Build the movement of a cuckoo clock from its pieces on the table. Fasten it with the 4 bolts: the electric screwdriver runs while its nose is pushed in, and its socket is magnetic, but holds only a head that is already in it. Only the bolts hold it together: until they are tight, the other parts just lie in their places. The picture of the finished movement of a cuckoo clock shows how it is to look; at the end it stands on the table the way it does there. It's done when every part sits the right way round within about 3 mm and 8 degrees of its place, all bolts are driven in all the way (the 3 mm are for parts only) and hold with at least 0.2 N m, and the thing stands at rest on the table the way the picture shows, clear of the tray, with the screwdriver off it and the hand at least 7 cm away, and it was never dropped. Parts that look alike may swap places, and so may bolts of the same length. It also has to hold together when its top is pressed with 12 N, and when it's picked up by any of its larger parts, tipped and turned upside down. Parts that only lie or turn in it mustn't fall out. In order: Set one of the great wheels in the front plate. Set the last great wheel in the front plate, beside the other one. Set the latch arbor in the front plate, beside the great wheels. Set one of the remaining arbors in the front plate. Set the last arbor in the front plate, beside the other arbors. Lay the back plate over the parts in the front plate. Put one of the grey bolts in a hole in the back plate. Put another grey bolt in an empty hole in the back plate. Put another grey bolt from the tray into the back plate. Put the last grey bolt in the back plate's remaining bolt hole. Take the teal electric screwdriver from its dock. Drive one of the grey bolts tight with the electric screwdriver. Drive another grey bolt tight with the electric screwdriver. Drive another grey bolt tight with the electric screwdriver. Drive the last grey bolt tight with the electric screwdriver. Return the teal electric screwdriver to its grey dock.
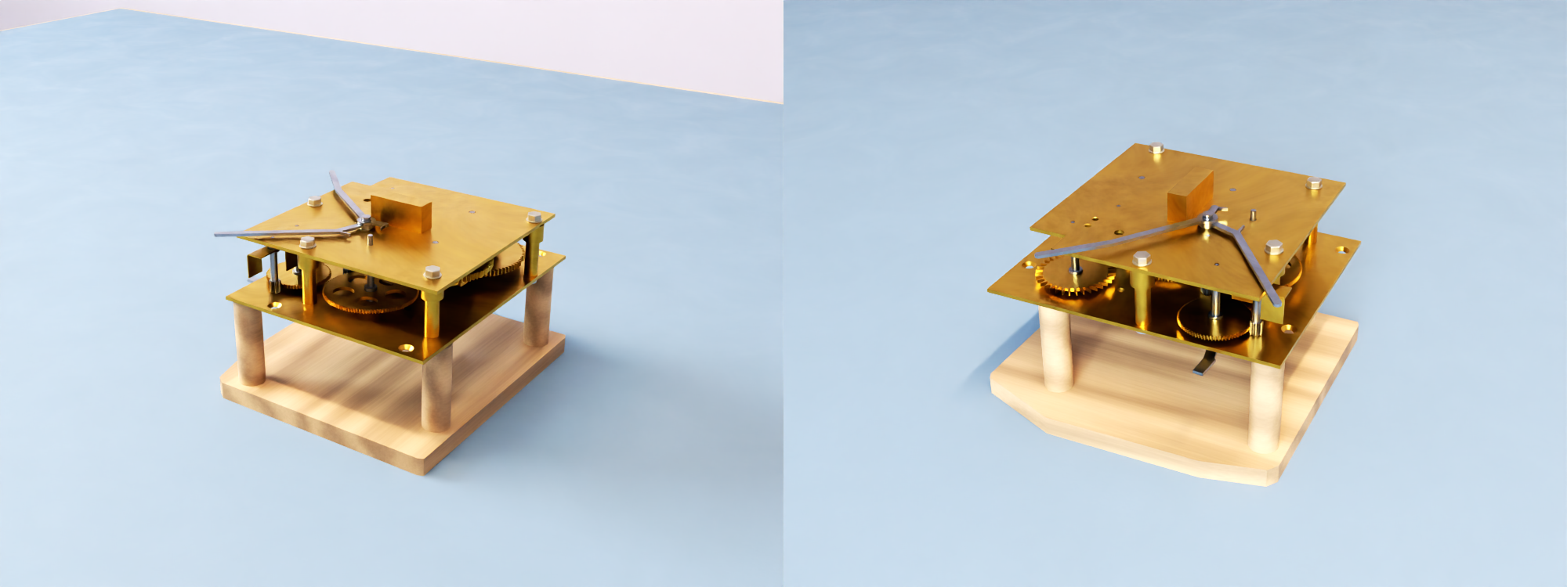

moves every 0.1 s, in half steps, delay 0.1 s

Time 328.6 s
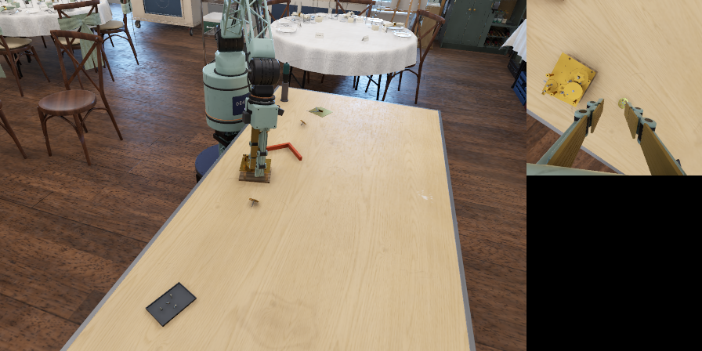C536 R498684511495598483543487411053e483533622

R505522491500440513500
R504524489502440514500
R505522491502442514500
R504524492500446513500
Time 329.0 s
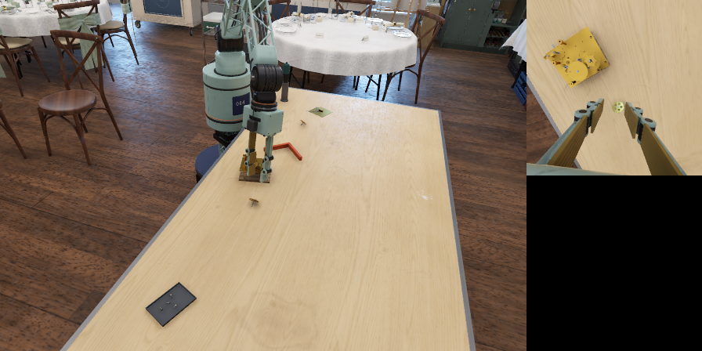C536 R500689509493598482579495439053e485537620

R504524492501452510500
R502520493502462509500
R501510494499480506500
hold
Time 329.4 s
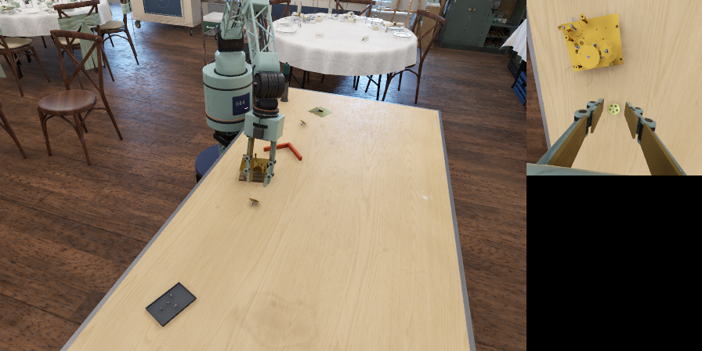C536 R500693508492598481593501464053e486540618

hold
hold
hold
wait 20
R498510494
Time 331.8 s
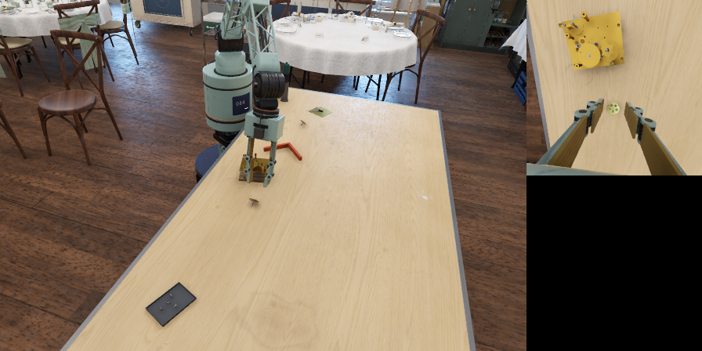C536 R500693508492598480593501463053e486540618

R493526485500498500503
R489544478500496500500
R490552472500496500500
R494550477
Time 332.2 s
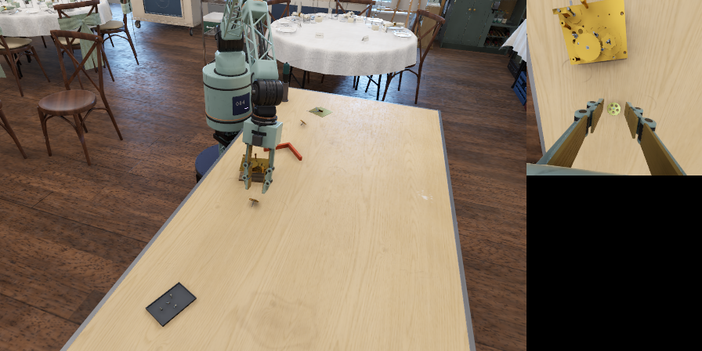C536 R498701503492598481594501465053e486547613

R496544485499498498503
R498528494497498500503
R499512498497500500503
R500500500497500500496
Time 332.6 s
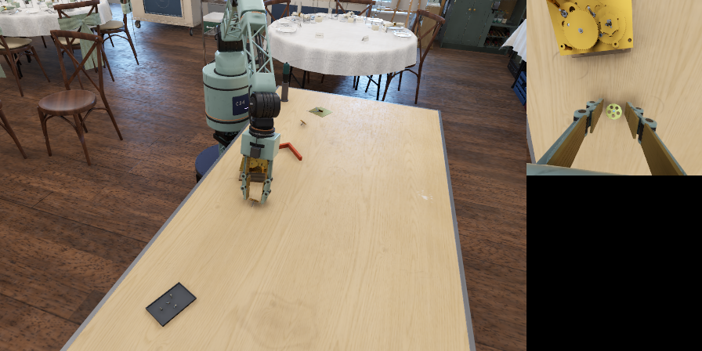C536 R498708501492598481594501466056e485552610

R500496500
R500500500500500500500
R500500500
hold
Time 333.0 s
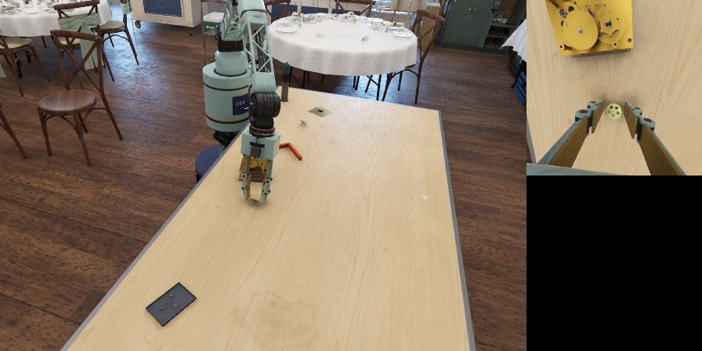C536 R498708501492598480594501466051e485552610

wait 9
R500500500500500500460
R500500500500500500460
R500500500500500500460
hold
hold
hold
R500500500500500500460
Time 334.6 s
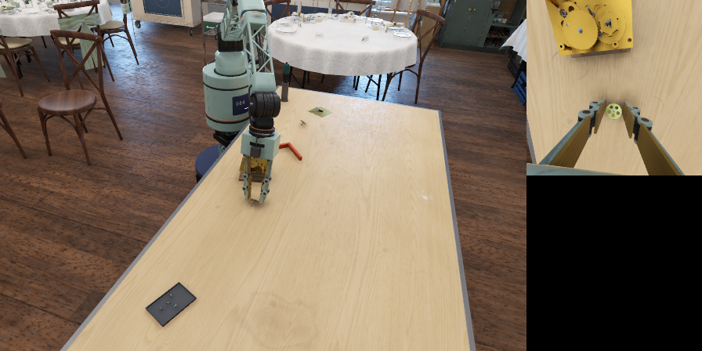C536 R498707501492598480594501466039e485552610

hold
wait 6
R500492500
R501474502
R501458502
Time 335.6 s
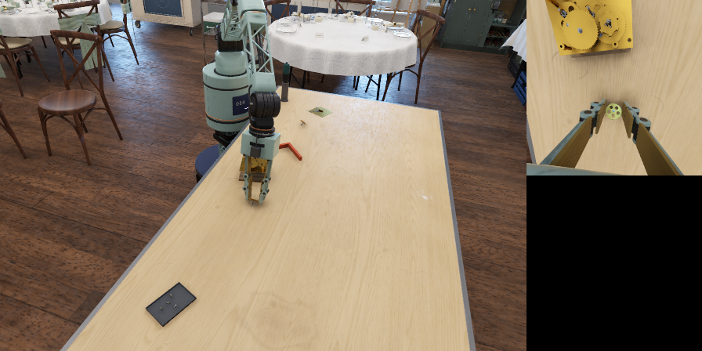C536 R498706501492598480594501466039e485550611

R501454502
R500466500
R500482500
hold
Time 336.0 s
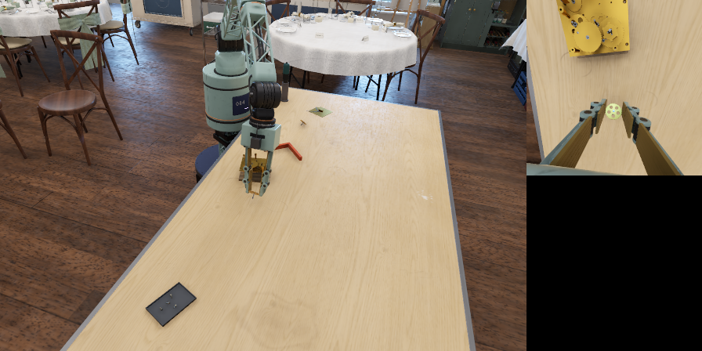C536 R498698502492598480594500466039e485546614

hold
hold
R500498500
hold
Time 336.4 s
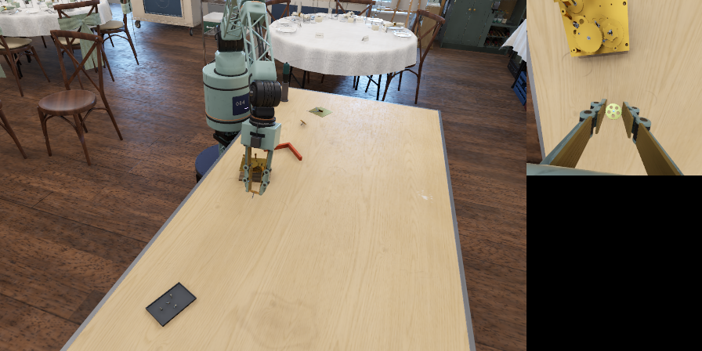C536 R498698502492598480594501466039e485546614

hold
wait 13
B501498500
B503495500
B505492500
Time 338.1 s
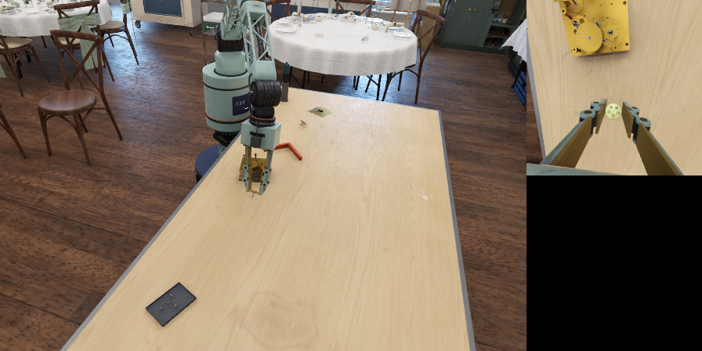C536 R497698501492598480594501466039e484546613

B507489500
B509486500
B511482500
B513479500
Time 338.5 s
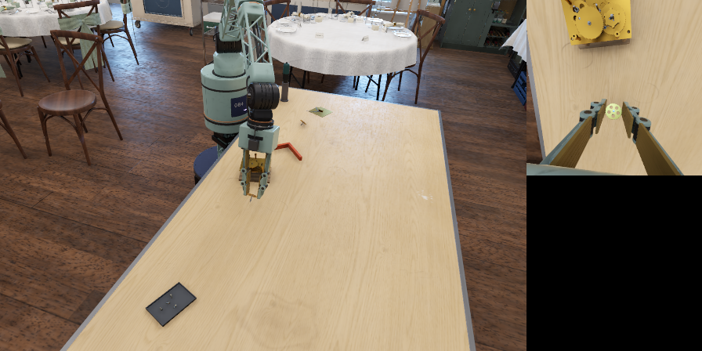C536 R495698494492598480594501466039e482546606

B515477500
B516474500
B517471500
B520469500
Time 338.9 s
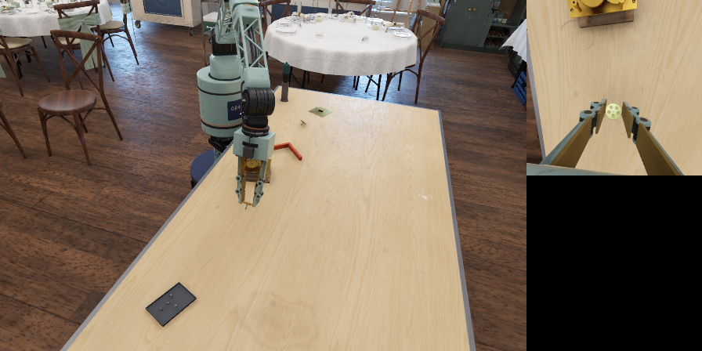C536 R490698481492598480594501466039e478546594

B522466500
B522463500
B524461500
B526459500
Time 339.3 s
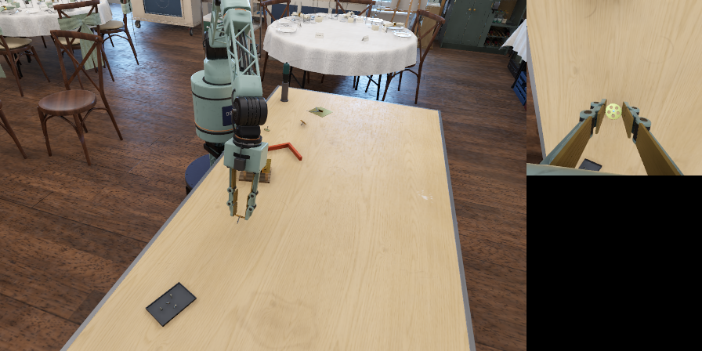C536 R484698464492598480594500466039e471546576

B528456500
B529454499
B530451499
B531449500
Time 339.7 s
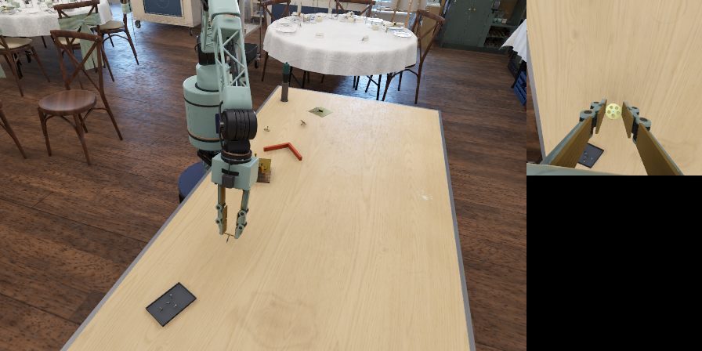C536 R476698442492598480594501466039e463546554

B533448500
B534446500
B534445500
B536443500
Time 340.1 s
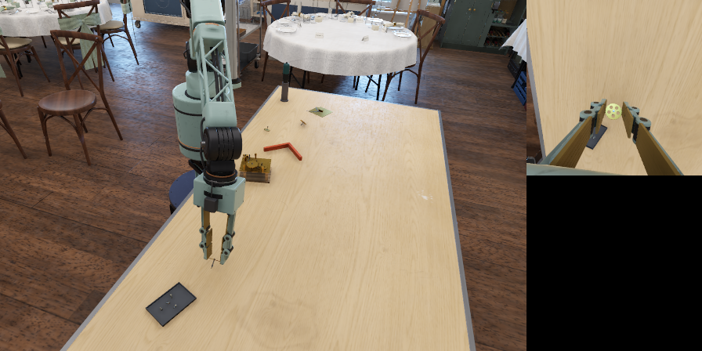C536 R467698415492598480594501466039e454546528

B536442500
B537440500
B539439500
B539438500
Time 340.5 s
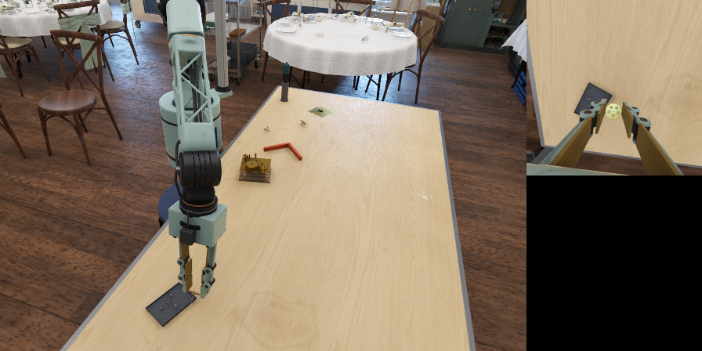C536 R457698387492598480594500466039e444546499

B539437500
B539437499
B540436500
B540436500
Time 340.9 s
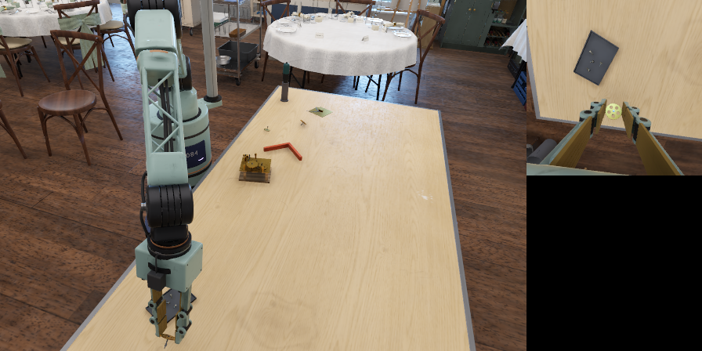C536 R446698356492598480594500466039e433546468

B540435500
B541435499
B541436500
B540436500
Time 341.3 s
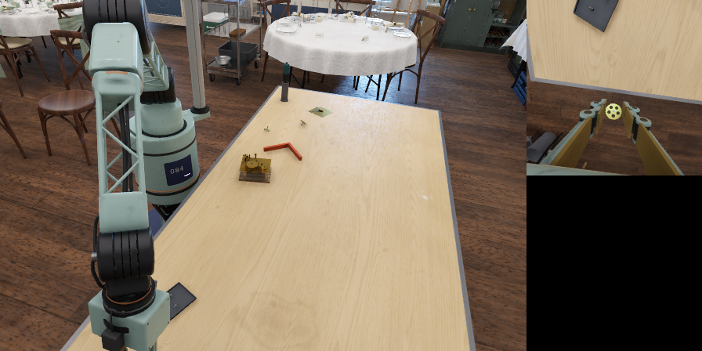C536 R434698324492598480594500466039e422546436

B540436500
B540437500
B539437500
B539438500
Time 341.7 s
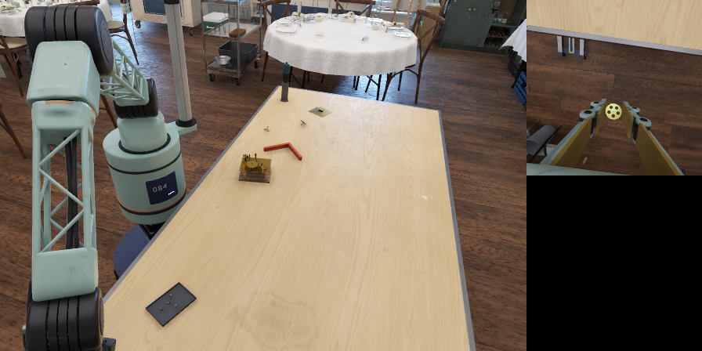C536 R423698293492598480594501466039e411546405

B538439499
B537440500
B537441500
B536443500
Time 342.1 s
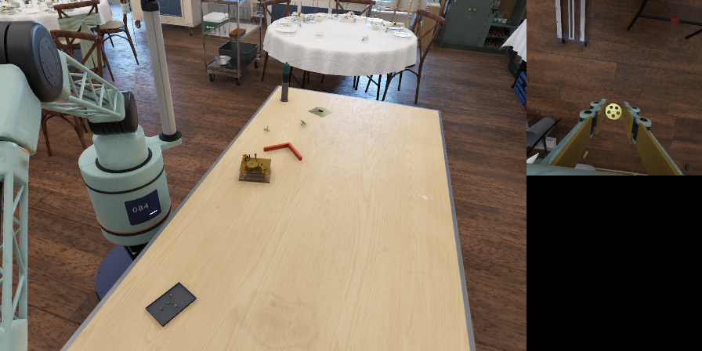C536 R413698264493598481594500466039e400546376

B536444500
B534445500
B533446500
R500500500 B532449499
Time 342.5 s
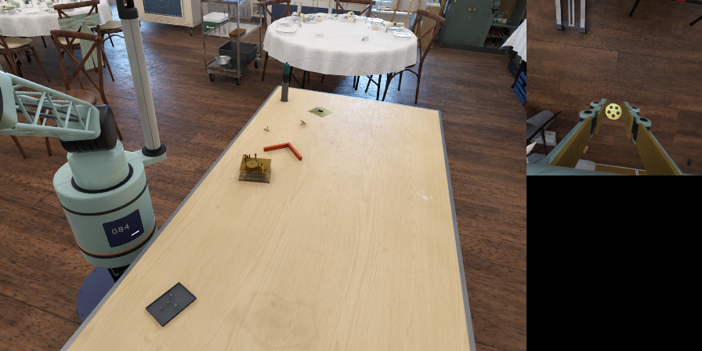C536 R403698237492598480594500466039e391546349

B531451500
B530454500
B528456500
B526457500
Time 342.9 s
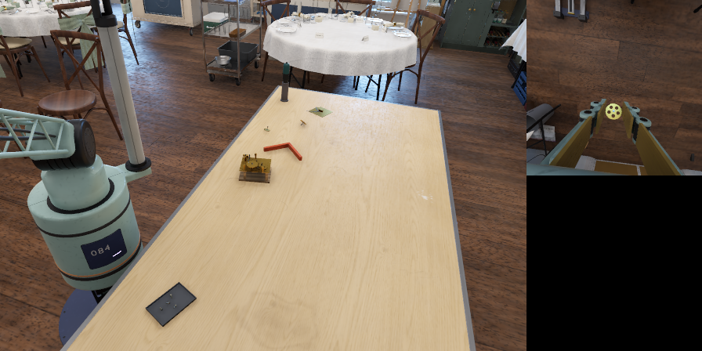C536 R395698214492598481594501466039e383546326

B525459500
B524462500
B523465500
B521468500
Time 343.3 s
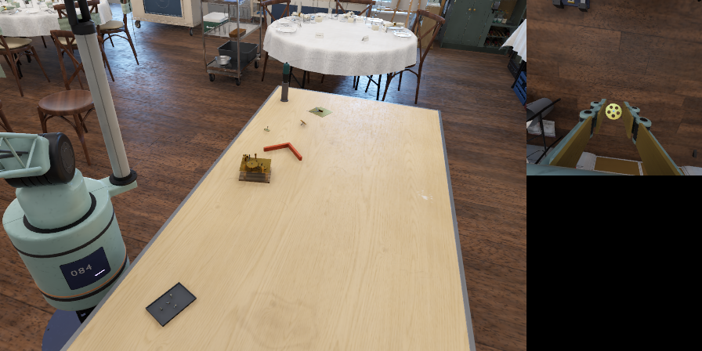C536 R389698195492598480594500466039e376546307

B518470499
B517473499
B516476500
B513479501
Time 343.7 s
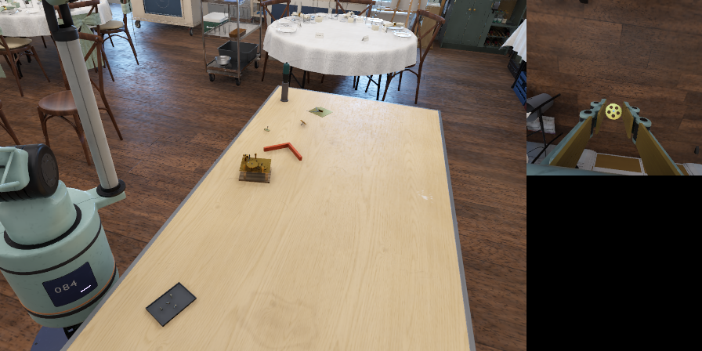C536 R384698182492598481594500466039e371546294

B511482500
B510485500
B508487500
B506490500
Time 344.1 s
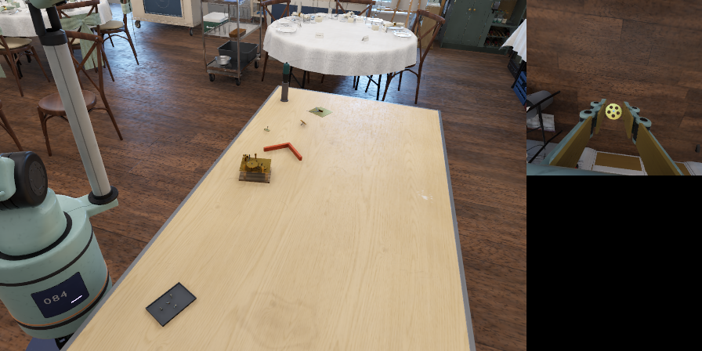C536 R381698174492598481594501466039e369546286

B504494500
hold
B500499502
B500500509
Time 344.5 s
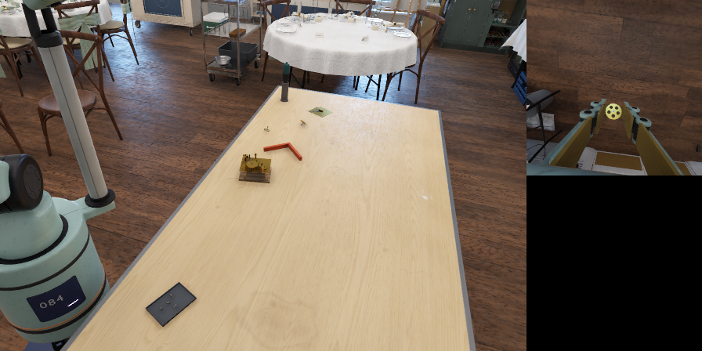C536 R381698173492598480594500466039e368546285

B500500520
B500500530
B500500539
B500500547
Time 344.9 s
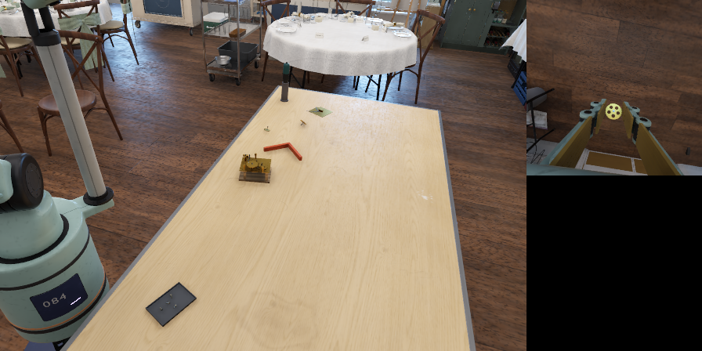C536 R402698177494598480597500474039e380546288

B500500555
B500500562
B500500568
B500500573
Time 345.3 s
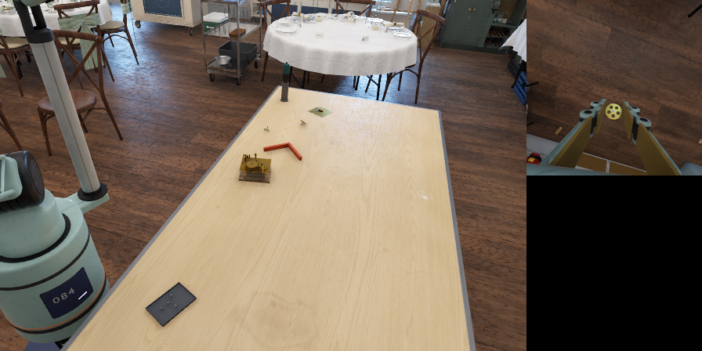C536 R446698193497598479600501492039e404546298

B500500576
B500500579
B500500580
B500500581
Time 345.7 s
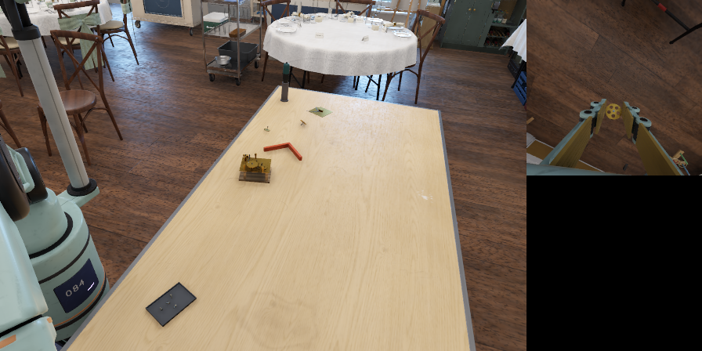C536 R498698226502598479599502516039e433546318

B500500579
B500500578
B500500573
B500500568
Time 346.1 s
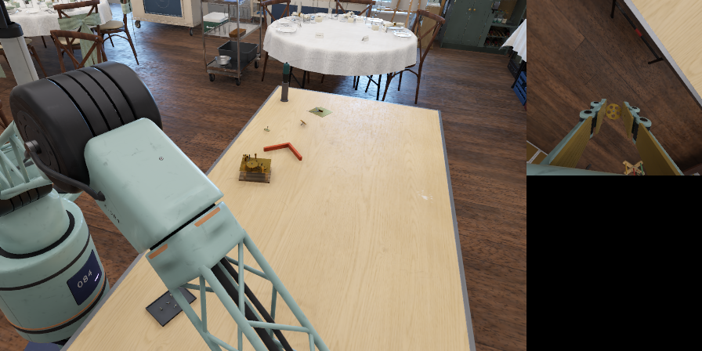C536 R540698269506598479592502538039e456547343

B500500563
B500499557
B500500549
B500500540
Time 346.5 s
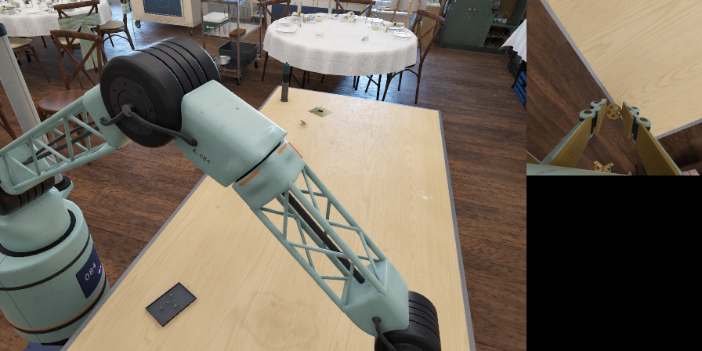C536 R565698306510598481584502554039e468546365

B500500531
B500500521
B500500512
hold
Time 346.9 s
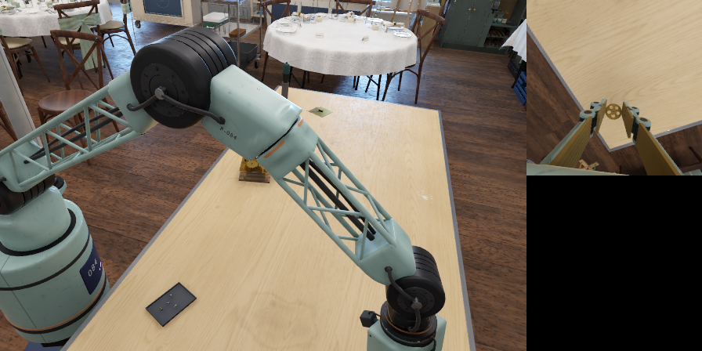C536 R572698323512598482580501560039e472546374

hold
hold
hold
hold
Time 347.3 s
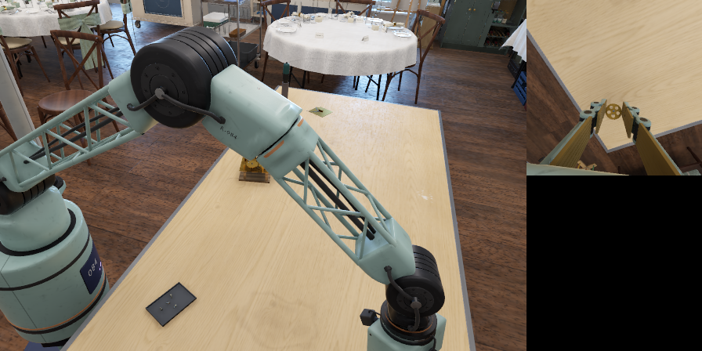C536 R572698323512598483580501560039e472546374

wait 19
R500498503
R493484519501500502500
R486470540504502502500
R478454560504502502500
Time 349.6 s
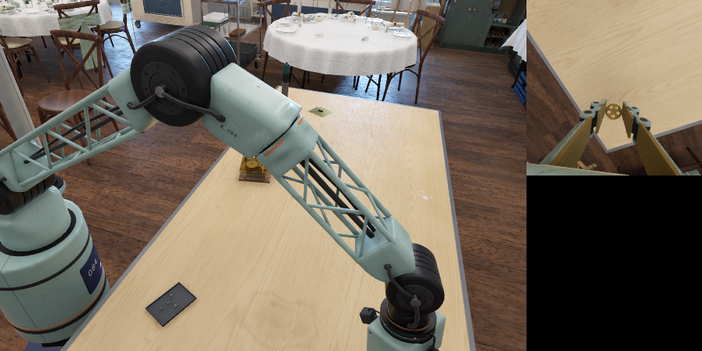C536 R571696326512598483580500560039e470543376

R473446574507504505500
R470438583508504506500
R471440584512504508500
R469448588512504508500
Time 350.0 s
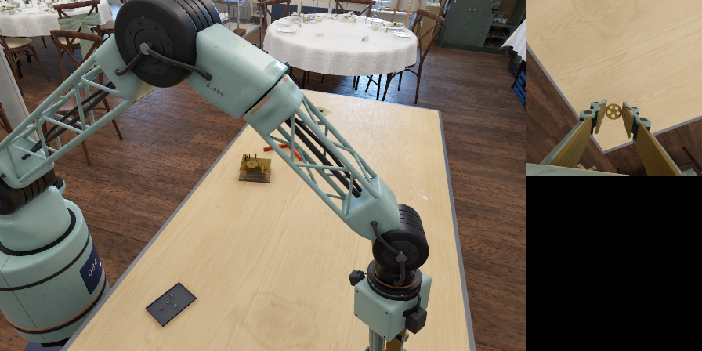C536 R566684342511598486582499558039e463530386

R470454592514504507500
R469464597515506508500
R467472598513506510500
R468486602513504510500
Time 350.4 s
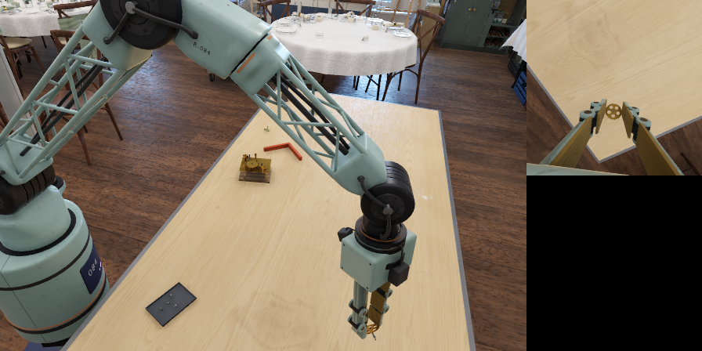C536 R559674362507600493584498554039e458521395

R467494604516506510500
R465500602516506510500
R465498602516506510500
R464500603516506510500
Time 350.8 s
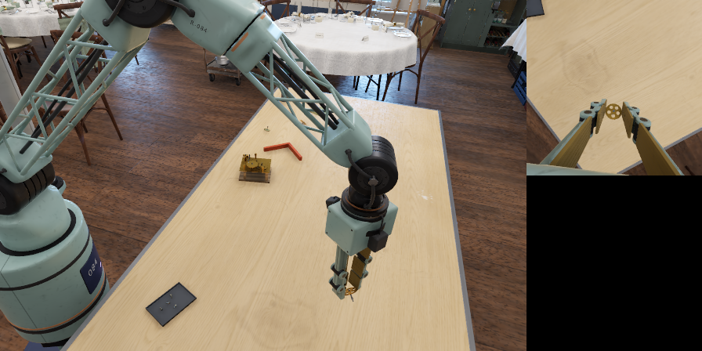C536 R551673385502600501586498551039e456517404

R464502603516506510500
R465500602518506509500
R465498602519506510500
R465500602517506511500
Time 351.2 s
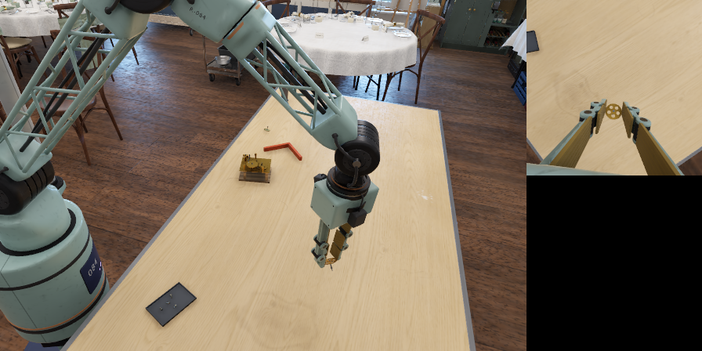C536 R544673407497599511589498546039e454514411

R465500605517506511500
R465500605517508511500
R467498604517508511500
R467500604517506511500
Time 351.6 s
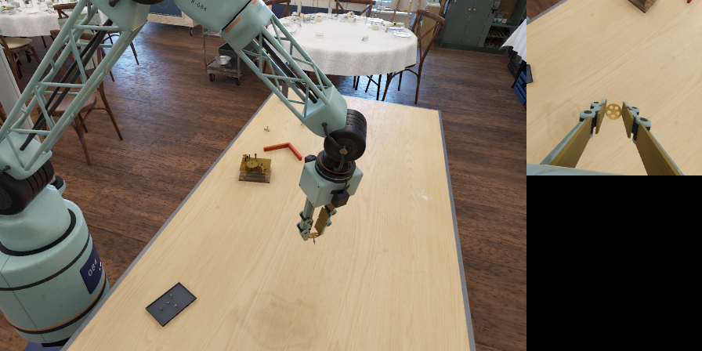C536 R536673429491597520591500541039e453513419

R464500603516506510500
R463500602516506510500
R463500602517506511500
R464500603517506511500
